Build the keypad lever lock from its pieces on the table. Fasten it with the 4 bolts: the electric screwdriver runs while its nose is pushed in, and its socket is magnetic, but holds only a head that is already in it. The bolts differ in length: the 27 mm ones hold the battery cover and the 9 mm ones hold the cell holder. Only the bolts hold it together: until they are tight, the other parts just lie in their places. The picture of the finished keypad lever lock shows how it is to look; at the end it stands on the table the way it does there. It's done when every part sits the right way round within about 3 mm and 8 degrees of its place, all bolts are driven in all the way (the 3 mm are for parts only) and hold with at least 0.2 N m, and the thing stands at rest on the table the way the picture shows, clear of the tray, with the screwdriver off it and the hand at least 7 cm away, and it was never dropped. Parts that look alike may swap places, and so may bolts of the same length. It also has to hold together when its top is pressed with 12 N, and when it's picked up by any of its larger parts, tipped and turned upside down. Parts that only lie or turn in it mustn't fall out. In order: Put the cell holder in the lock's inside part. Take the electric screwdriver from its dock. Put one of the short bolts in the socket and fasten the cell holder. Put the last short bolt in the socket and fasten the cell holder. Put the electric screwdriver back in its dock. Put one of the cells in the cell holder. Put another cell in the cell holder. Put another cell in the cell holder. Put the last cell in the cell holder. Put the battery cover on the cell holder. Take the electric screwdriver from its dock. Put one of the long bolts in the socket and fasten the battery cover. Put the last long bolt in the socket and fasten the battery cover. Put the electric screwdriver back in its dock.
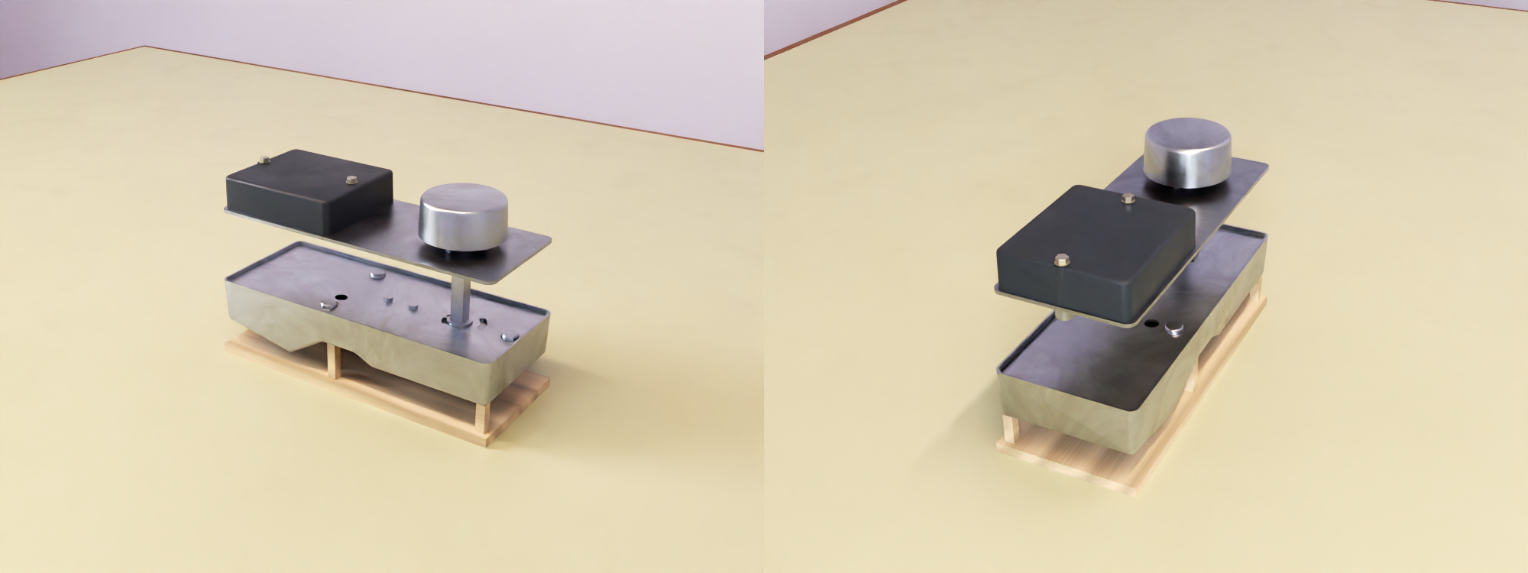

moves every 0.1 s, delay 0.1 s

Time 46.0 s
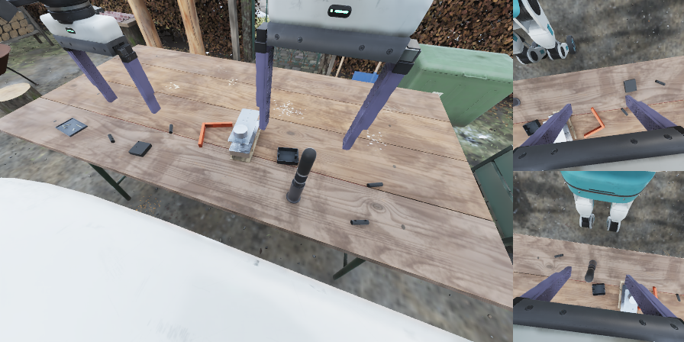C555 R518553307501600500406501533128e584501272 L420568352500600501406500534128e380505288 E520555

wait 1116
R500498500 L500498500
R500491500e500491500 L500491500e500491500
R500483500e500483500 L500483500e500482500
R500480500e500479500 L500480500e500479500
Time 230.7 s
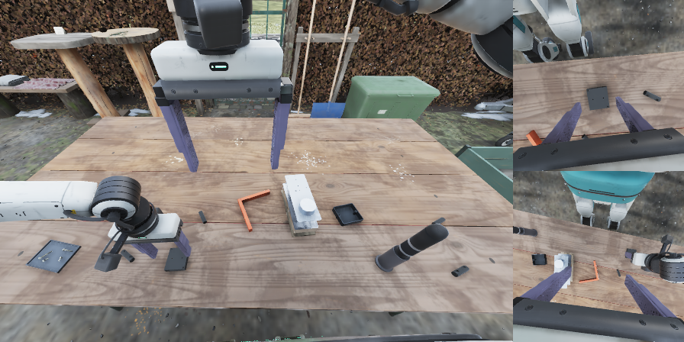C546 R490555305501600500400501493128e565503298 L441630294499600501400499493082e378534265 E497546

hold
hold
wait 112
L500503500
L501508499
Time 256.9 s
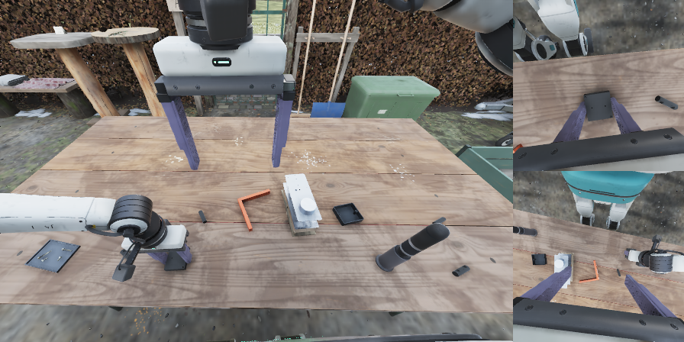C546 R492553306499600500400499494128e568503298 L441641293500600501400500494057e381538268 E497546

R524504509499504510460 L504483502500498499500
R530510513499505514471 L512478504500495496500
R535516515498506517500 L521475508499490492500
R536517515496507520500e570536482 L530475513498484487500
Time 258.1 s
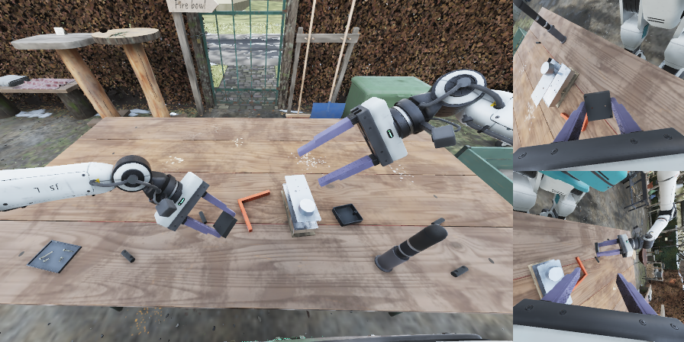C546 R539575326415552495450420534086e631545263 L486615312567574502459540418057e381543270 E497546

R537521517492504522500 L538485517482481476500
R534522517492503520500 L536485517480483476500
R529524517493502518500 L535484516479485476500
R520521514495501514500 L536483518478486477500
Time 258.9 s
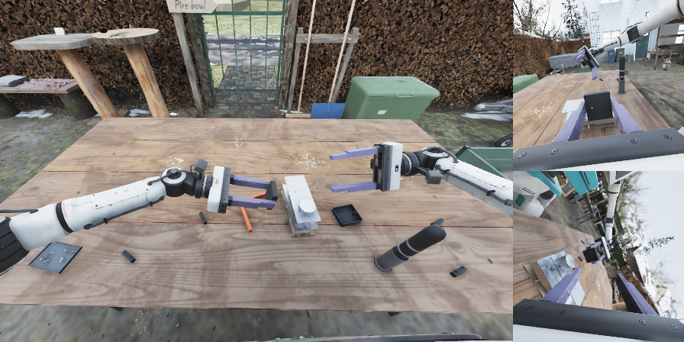C546 R554591337401515495484414548086e625561267 L520601328599513503506479402057e399573275 E497546

R489501499500500500500e501499502 L542480516477497479500e541529510
R493500500 L540483514481499482500
R496500500 L536488512485500487500
L530491507491500492500
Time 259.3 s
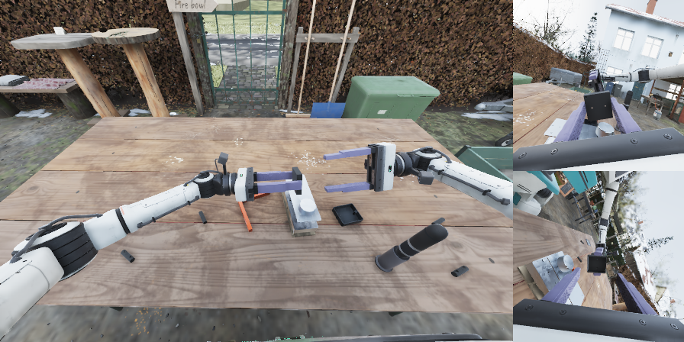C546 R551590336401515495484414548086e625559268 L536594333600491503499455411057e418583280 E497546

L523495503495499496500
L516498501498499498500
L512499500
L508500500
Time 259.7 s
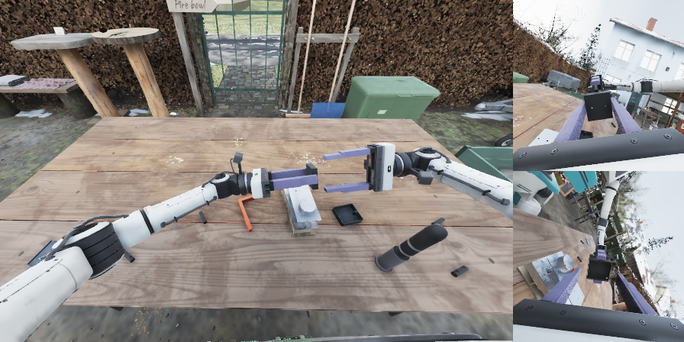C546 R551590336401515495484414548086e625560268 L544593334599487504497451413057e426585280 E497546

L505500500
hold
hold
hold
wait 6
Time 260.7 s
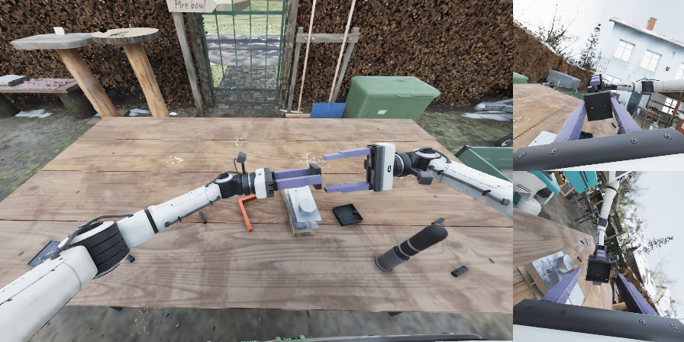C546 R551590336401515495484414548086e625560268 L545593334599487504498451413057e427585281 E497546

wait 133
R499500500
R497500500
R495501499500499500490
R492502498500499501500
R489502498
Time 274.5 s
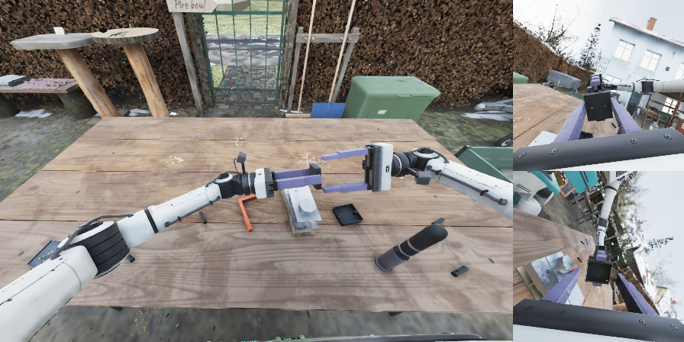C546 R548591336401515494484414548084e625560268 L545593334599487504498451413057e427585281 E497546

R488502499
R489502499
R492502499
R494501499
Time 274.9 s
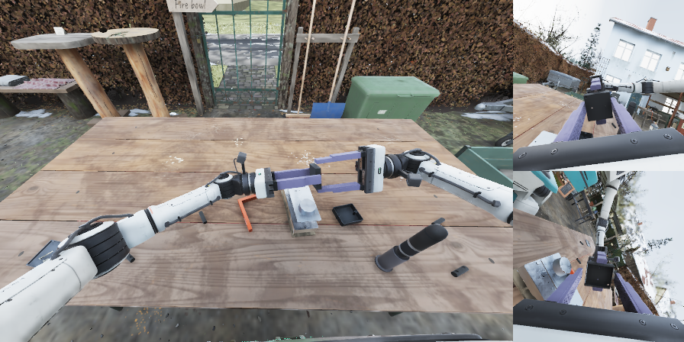C546 R544592335401515494484414548076e624561268 L545593334599487504497451413057e427585281 E497546

hold
hold
R500500500500500500482
hold
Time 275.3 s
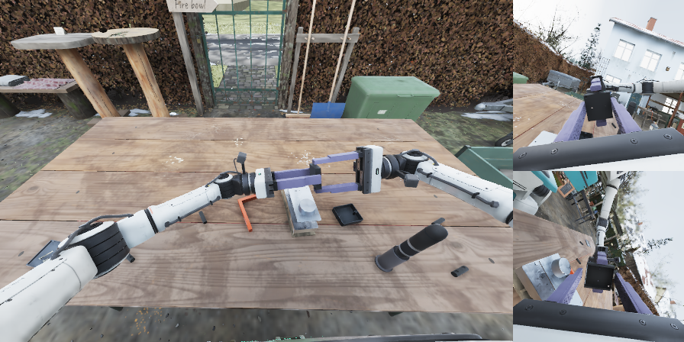C546 R543592335401515494484414548076e624561268 L545593334599487504498451413057e427585281 E497546

hold
hold
R500500500
hold
R500500500500500500496
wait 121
L500500500500500500518
hold
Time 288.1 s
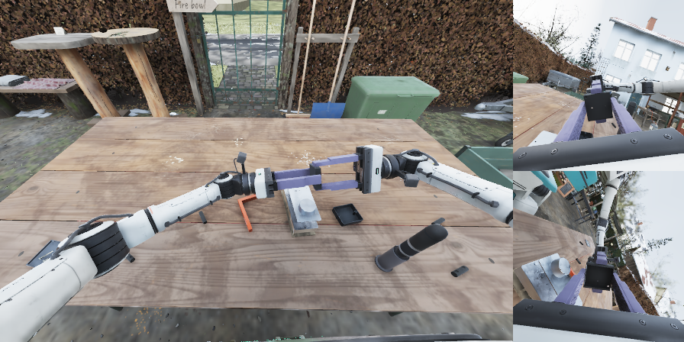C546 R543591335401514494484414548061e624561268 L545593334599487504498451413057e426585281 E497546

hold
hold
hold
R501499501 L498501500
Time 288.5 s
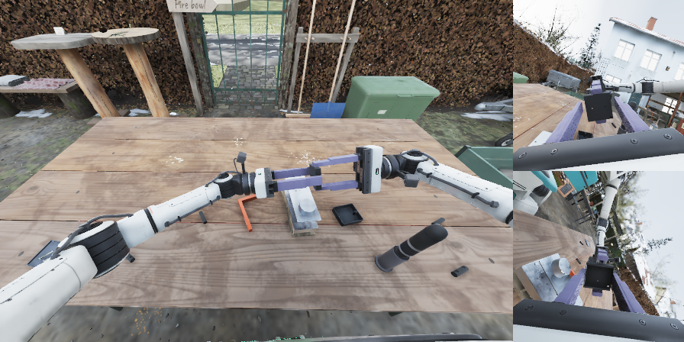C546 R543592335401515494484414548061e624561268 L545593334599487504497451413075e426585281 E497546

R502499501 L493502500
R504499500 L487502499
R506500501501499498500 L481503498
R505502504502499494500 L474503497499500501500
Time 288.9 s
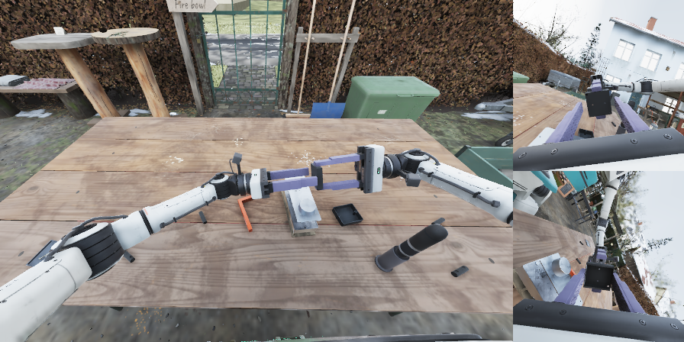C546 R545591336401516494483413547061e624561268 L540594334599487504498451413075e422585279 E497546

R501505507505499488500 L466504496498501503460
R497508510509498481500 L460506494498501505460
R494511512511496474500 L457507493497501506460
R491513511512494470500e495475516 L455508493495501508500e461479491
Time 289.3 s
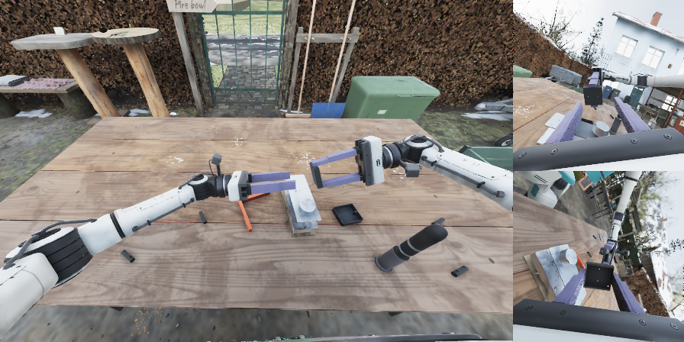C546 R543596340413548493452419533061e624555272 L520597331600496504502447415045e407581275 E497546

R490514511513493468500 L453509493495501510460
R492513510512492467500 L452509491495501511478
R493512510511490466500 L453509488494501512500
R494512511510489466500 L453509487493501513500
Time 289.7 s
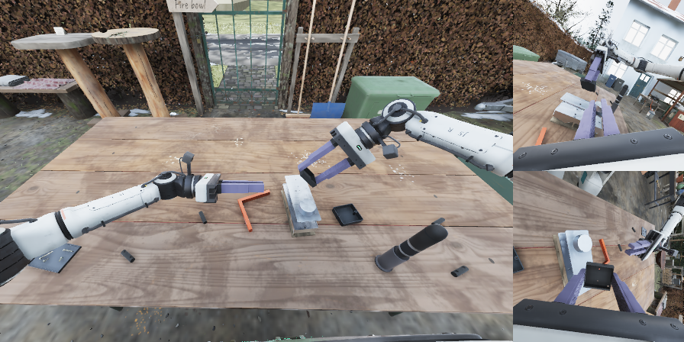C546 R539602344449586495415449511061e618544282 L499600327599515504512441420014e390569269 E497546

R495513511509489467500 L452510487493501513500
R496514511507489468500 L452511488493500514500e475469485
R497514511505490472500 L452511487492500515500
R497514509503492479500 L451510487492499516500
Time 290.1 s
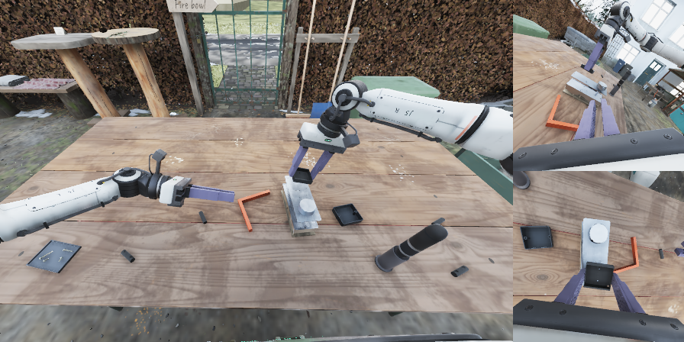C546 R537608348488599499401488495061e600537296 L480604322594533502524436427014e378556262 E497546

R498514505502494486500 L450510486493499516500
R500513502501497493500e487498506 L450510488493499516500
R500511501 L449511489492498517500
R500508500 L449511489492498517500
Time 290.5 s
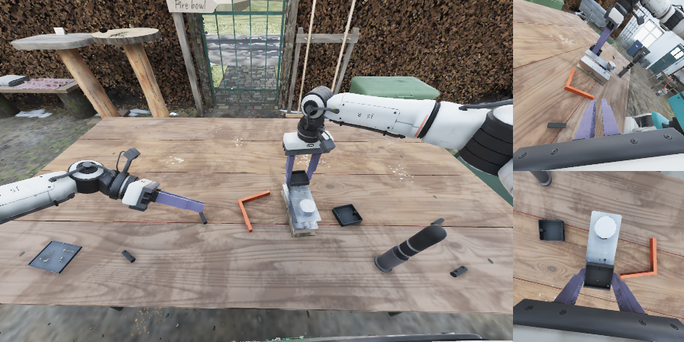C546 R537615350502600500401502489061e593537300 L454610315581559499545437437014e372546253 E497546

R500505499 L449511489492498517500
L449509489493497517500
L449509488493496518500
L449510487493496518500
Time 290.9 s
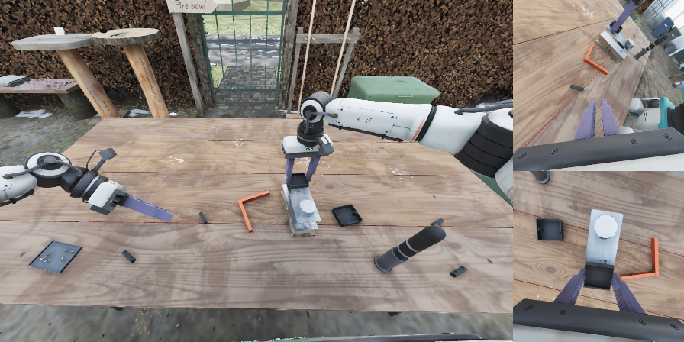C546 R536616350501600500401501489061e593538300 L431614310563577496564445447014e368541245 E497546

L449510486494497517500
L449510485494497517500
L448510485495496517500
L448510485495495517500
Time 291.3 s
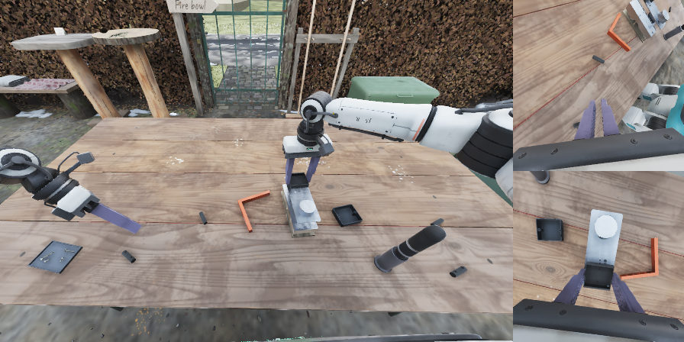C546 R537616350501600500401501489061e593538300 L411618304545589493578457454014e366539238 E497546

L449510487495496516500
L449509489496496515500
L449509490497496515500
L449510489497496514500
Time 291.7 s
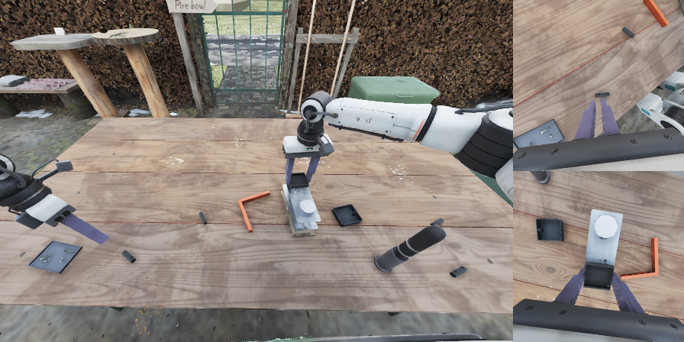C546 R536616350501600500401501489061e593538300 L388622299523597490589474462014e366539234 E497546

L449510487497496514500
L449510487498496513500
L451511488498497512500
L455514490498497510500
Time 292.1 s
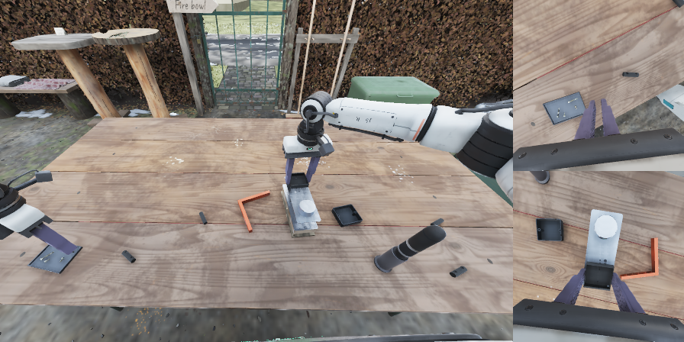C546 R536616350501600500401501489061e593538300 L366627293505599487595491469014e365539231 E497546

L462516492499497508500
L472517493500498506500
L481517495500499505500
L491515497
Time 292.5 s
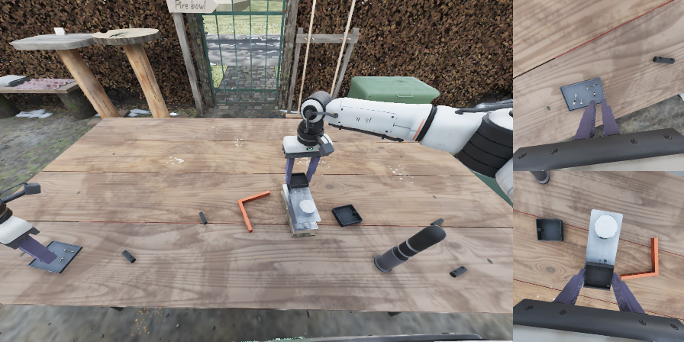C546 R537616350501600500401501489061e593538300 L352635290496599485596500472014e365540231 E497546

L498512499
L500508500
L500504500
hold
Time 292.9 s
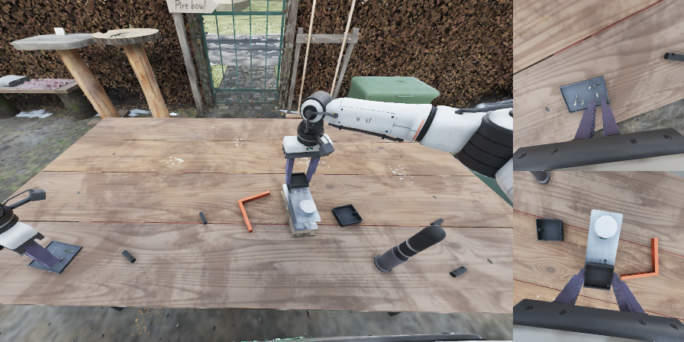C546 R536616350501600500401501489061e593538300 L352638290496599485596500472014e365541232 E497546

hold
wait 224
R500501500
R500502500
R500504501
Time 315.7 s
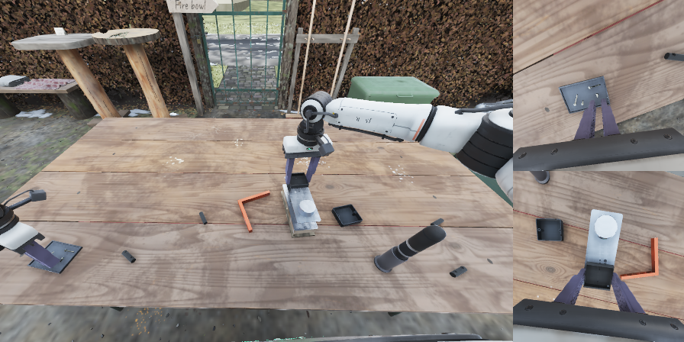C546 R536617350501600500401501489061e593538300 L352638290496599486596500472014e365541232 E497546

R500505501501500500500
R500505500
R500504500
R500503500
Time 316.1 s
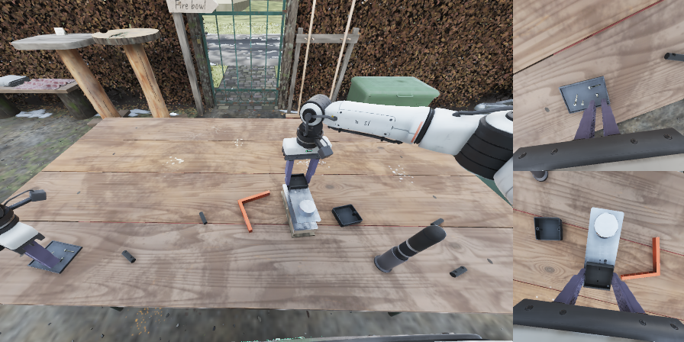C546 R536618350501600501401501489061e593539300 L352638290496599486596500472014e365541232 E497546

R500503500
R500503500
R500503500
hold
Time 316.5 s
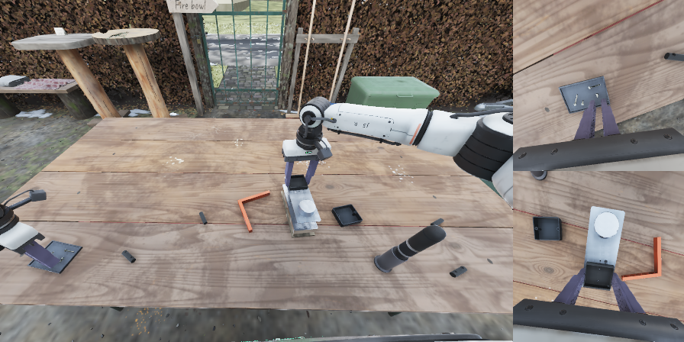C546 R537620350501600501401501489061e593540300 L352638290496599486596500472014e365541232 E497546

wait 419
R500502500500500500517
hold
hold
hold
hold
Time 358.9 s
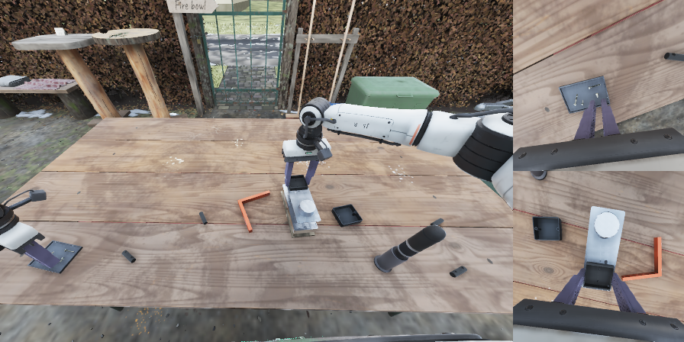C546 R537620350501600501401501489078e593540300 L352638290496599486596500472014e365541233 E497546

hold
R499498500
R499497500
R500493500
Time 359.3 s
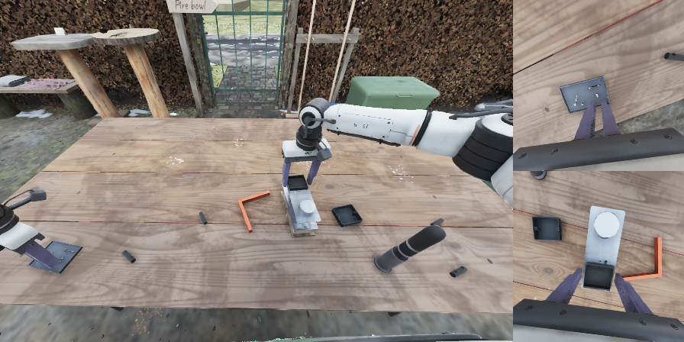C546 R536620350501600501401501489078e592539300 L352638290496599486596500472014e365541232 E497546

R501488500
R502482499500501500500
R504476497500504500500
R509473494500510500492
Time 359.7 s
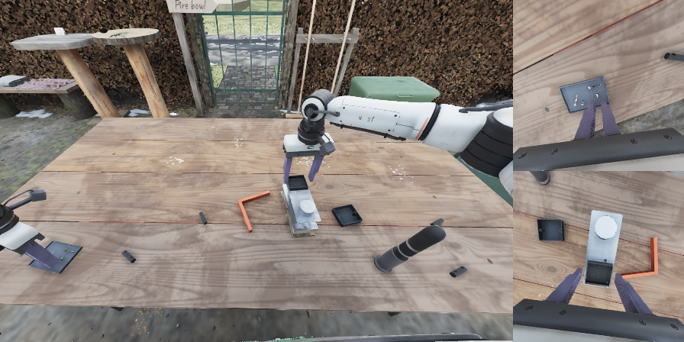C546 R537612350501600501400501492078e594536299 L352638290496599486596500472014e365541232 E497546

R514473488499517500500
R519475483499524500500
R523478478500530500500
R525482476499534500500
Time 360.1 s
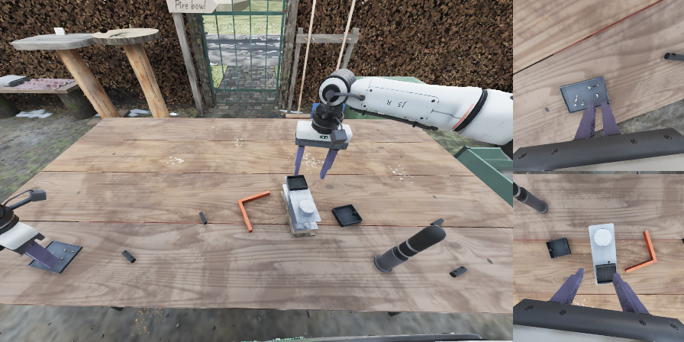C546 R547600342501600501406501534070e605531293 L352638290496599486596500472014e365541232 E497546

R525485479499535500500
R524488479499535500500e523492481
R521490477499536500500
R520491476499536500500
